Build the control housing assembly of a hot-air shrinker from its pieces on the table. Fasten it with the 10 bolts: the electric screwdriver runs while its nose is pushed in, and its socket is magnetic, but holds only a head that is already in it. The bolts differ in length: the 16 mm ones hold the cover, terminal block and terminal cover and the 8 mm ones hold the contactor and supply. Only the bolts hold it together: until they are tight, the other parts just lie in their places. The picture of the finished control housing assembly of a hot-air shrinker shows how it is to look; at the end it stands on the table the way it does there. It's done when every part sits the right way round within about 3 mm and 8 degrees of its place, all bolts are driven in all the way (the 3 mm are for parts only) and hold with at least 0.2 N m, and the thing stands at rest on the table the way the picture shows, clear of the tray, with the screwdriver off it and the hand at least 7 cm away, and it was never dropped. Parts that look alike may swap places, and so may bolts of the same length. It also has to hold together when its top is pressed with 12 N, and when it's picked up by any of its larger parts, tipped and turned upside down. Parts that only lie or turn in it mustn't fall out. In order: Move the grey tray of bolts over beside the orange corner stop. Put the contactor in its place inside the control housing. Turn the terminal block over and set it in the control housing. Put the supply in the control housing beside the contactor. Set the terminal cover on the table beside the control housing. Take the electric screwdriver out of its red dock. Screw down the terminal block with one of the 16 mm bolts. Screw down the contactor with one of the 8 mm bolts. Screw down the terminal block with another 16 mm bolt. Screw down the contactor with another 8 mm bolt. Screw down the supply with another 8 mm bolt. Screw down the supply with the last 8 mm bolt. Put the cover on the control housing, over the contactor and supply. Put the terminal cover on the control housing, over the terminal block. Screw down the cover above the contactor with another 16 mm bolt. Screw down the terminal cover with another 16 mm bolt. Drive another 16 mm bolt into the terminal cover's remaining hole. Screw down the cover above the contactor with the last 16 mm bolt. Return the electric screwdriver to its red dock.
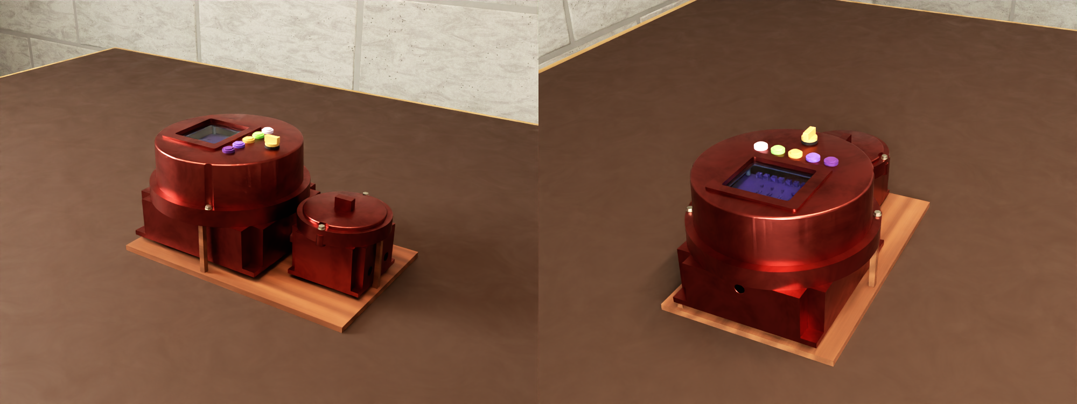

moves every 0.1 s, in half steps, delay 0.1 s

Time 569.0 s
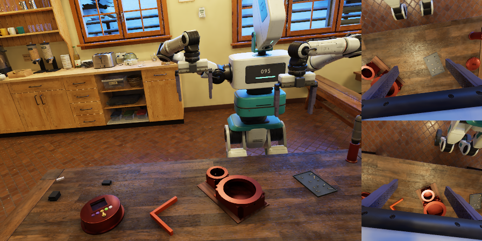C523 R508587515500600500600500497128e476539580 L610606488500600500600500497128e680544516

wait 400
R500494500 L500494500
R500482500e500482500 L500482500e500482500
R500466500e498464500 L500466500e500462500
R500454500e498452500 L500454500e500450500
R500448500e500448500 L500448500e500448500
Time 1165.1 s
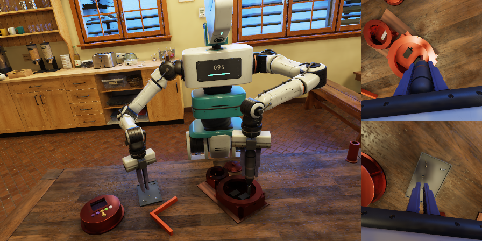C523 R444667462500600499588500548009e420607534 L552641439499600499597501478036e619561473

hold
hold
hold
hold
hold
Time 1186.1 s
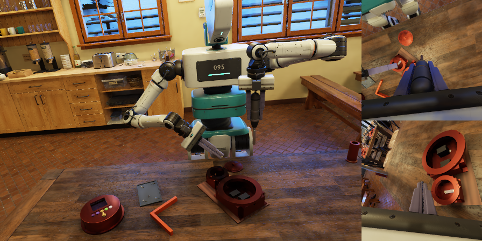C523 R535641475578557475438569464002e427615540 L566601477500600500597500478036e641539486

R575492511436462495500
R575494511434466495500
R573496509434470495500
R571498510437472497500
R567498511438476497500
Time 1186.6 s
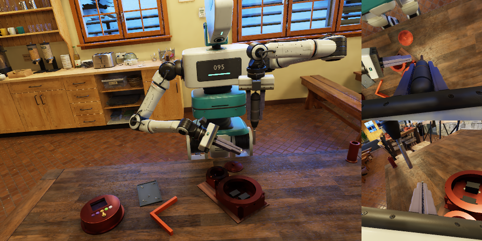C523 R556639478588538473460532414002e435621539 L566601477500600500597500478036e641539486

R561500510443480498500
R544502508457484499500
R527500503471490499500
R513500502
hold
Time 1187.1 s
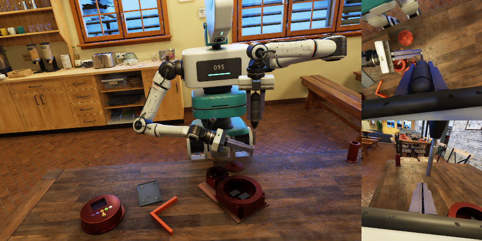C523 R567639480592527472471500404002e439623535 L566601477500600500597500478036e641539486

R500500500500500500500
hold
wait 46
L501504504
L504508509500502500500
L506510511
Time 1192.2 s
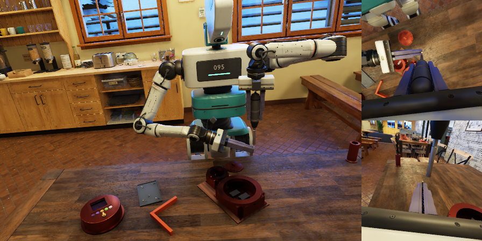C523 R567639480592527472471500404002e439623535 L566602477500600500597500478036e641540486

L506510511
L503510508
R500498500 L501508504500502500500
L500506502
L500504500500502500500
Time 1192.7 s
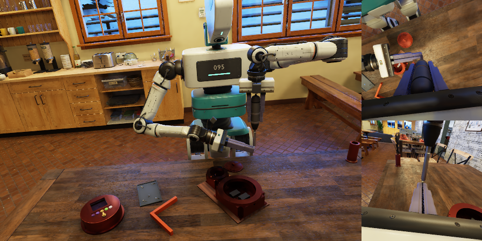C523 R567639479592527472471500404002e439623535 L567605480500600500597500476036e642542486

L500502500
L500500500500498500500
L500500500500488500500
L500500500500482500500
L500498500500498500500
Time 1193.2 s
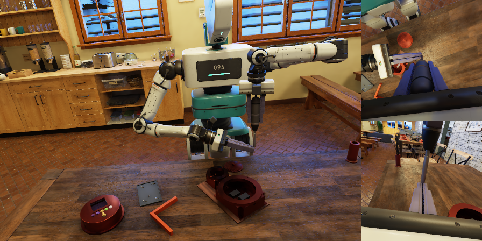C523 R567639480592527472471500404002e439623535 L567606480500600500598500481036e642542486

L500498500500520500500e498496500
L500498500500530500500
L500498500500524498500
L500500500500502498500
L500500500500480500500
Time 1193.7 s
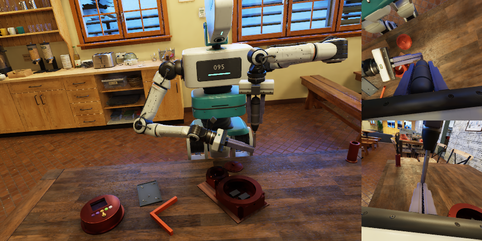C523 R567639480592527472471500404002e439623535 L567606479500600500595500468036e642542486

L500500502500476500500
L500500502500482500500
L500500500500496500500
L500500500500510500500
R500498500
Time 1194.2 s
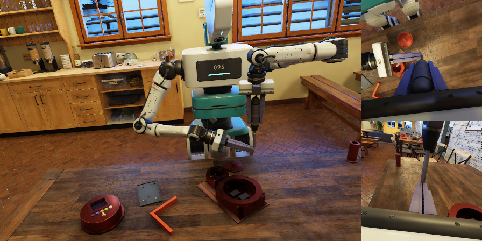C523 R567639480592527472471500404002e439623535 L567606480500600500598500478036e642542486

hold
hold
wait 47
R500498500500500498514
R500498500500500500507
hold
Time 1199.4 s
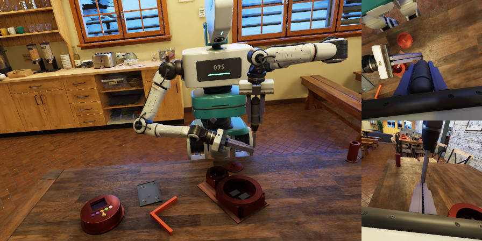C523 R567640480592527472471500404002e439623535 L567606480500600500597500476036e642542486

hold
hold
R496504503
R491504504
R483502505
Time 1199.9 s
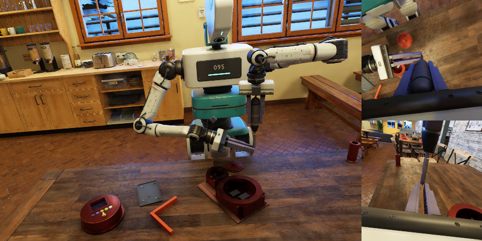C523 R567639480592527472471500404011e438623535 L567607480500600500597500476036e642542486

R477502508
R479500508 L502498500
R485502507 L500496500
R491502504
hold
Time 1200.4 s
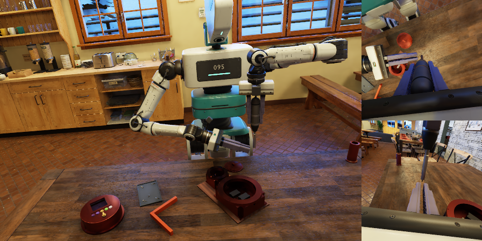C523 R562640481592527472471500404007e433619536 L567607480500600500597500476036e642542486

hold
hold
hold
hold
hold
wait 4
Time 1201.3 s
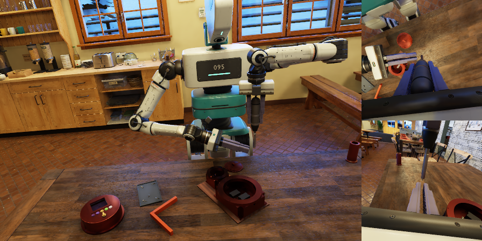C523 R562640481592527472471500404007e433619536 L567607480500600500597500476036e642542486

hold
hold
hold
hold
hold
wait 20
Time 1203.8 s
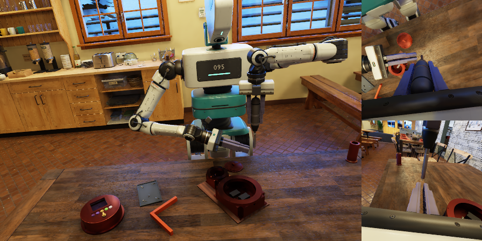C523 R561640481592527472471500404007e433619536 L567607480500600500597500476036e642542486

hold
hold
hold
hold
hold
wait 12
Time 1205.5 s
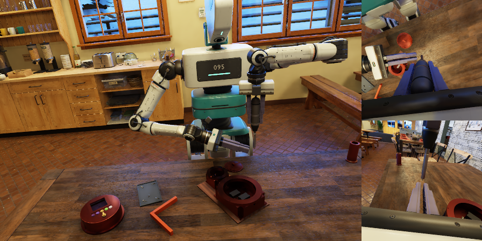C523 R561640481592527472471500404007e433619536 L567607480500600500597500476036e642542486

hold
hold
hold
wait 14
R496500499498498502500
R483500495495498507500 L500494498
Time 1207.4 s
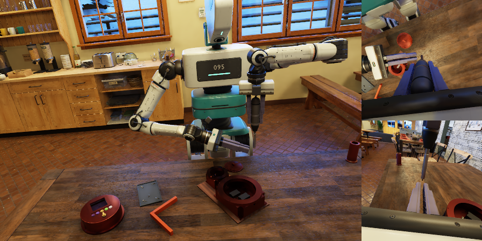C523 R561640481592527472471500404007e433619535 L567607480500600500597500476036e642542486

R464498490490496514500 L492492491500502500500
R438500485484490525500 L480492481500506500500
R415502478480486534500 L468500467500510500500
R402504477477484541500 L453512451498514500500
R400508475477482543500 L443522443498516500500
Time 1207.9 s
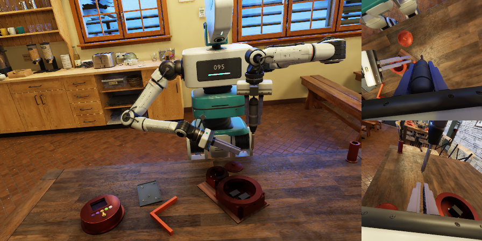C523 R545640477586544475482481404007e420605531 L562607474500600500595500470036e635543482

R400512475479478540500 L438526438498518500500e434510469
R400514477479476540500e461432489 L436530434500518500500
R398516477481476540500 L435528430498518500500
R397520478483474540500 L435528432498520500500
R394524476483470542500 L438530434498518502500
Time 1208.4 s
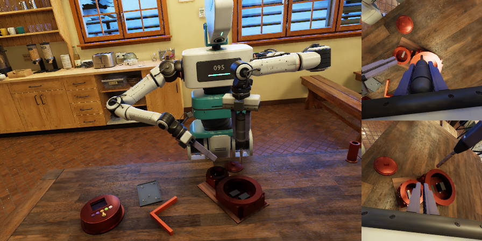C523 R514644470567572481518460410007e410588529 L543616454501600501588499453036e615547474

R394524476485468541500 L445536441498516502500
R396526476489468539500 L457546453496514501500
R396528476491468538500 L470554469496508501500
R398530477491466538500 L485556484498504500500
R399532479492464536500 L495554495e494524499
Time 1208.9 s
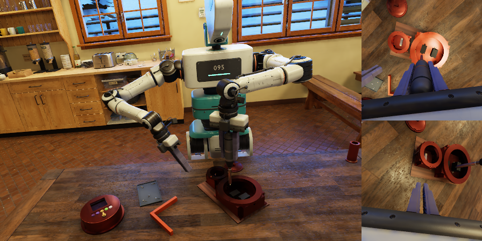C523 R488651464544589488554463425007e408582528 L533628444501600500583499444036e602556471

R401532479496466535500 L500542500
R403534479498466535500 L500526500
R403538479500464533500 L500514500
R404540476502464532500
R409540480503466530500 L500500502
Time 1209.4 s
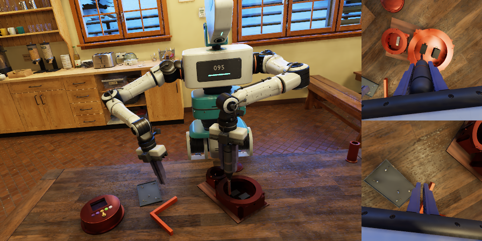C523 R461660458517598496585483450007e410582523 L533637443501600499583499444036e602559471

R422532483503472526500
R447524489501480518500
R470514491500488512500
L500496500
hold
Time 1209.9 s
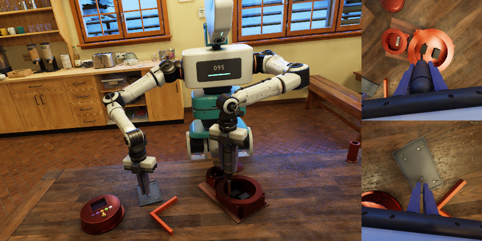C523 R445667454500600500595500468007e412583520 L533637443501600500583499444036e602559471

hold
hold
hold
hold
hold
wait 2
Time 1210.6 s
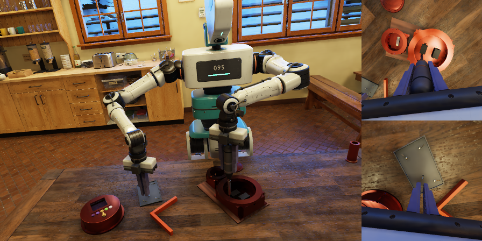C523 R445667454499600500595500468007e412583520 L533637443501600500583499444036e602559471

hold
hold
hold
hold
hold
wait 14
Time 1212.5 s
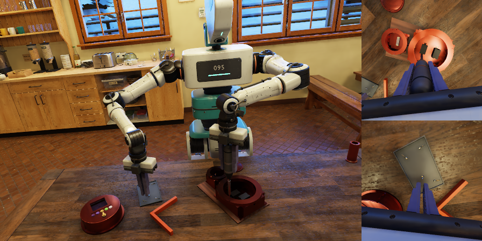C523 R445667454500600500595500468007e412583520 L533637443501600500583499444036e602559471

hold
hold
hold
hold
hold
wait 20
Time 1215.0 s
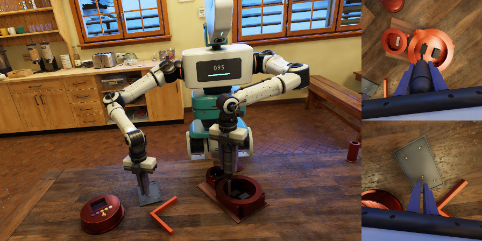C523 R445667454500600500595500468007e412583520 L533637443501600500583499444036e602559471

hold
hold
hold
hold
hold
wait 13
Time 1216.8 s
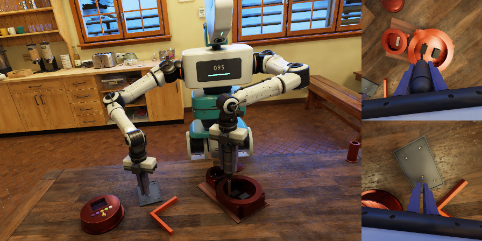C523 R445667454500600500595500468007e412583520 L533637443501600500583499444036e602559471

hold
hold
hold
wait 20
R500502502 L500498500
R501508504 L502502502
